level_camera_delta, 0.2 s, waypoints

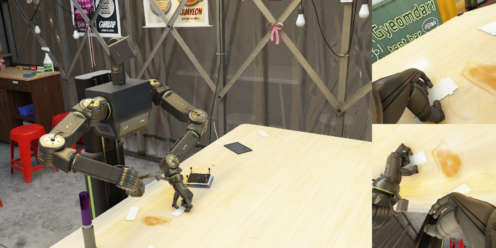R -214 704 1434, 4 0 100, 0 100 0, 22, tips 13 22 105, 20 56 106, 5 57 106, -8 34 55, -18 33 50. L -60 840 1424, -17 97 -20, -80 -1 60, 18, tips 13 -18 90, 14 -62 90, 5 -37 58, -8 -34 52, -18 -34 46. Base. Camera 837, -1 31 95, 100 5 0

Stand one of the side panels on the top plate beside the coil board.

R500500500500500500499t500500500i500500500m500500500r500500500l500500500 L489501507500524500499t500500500i500501500m500500500r500500501l500500500 B500500500
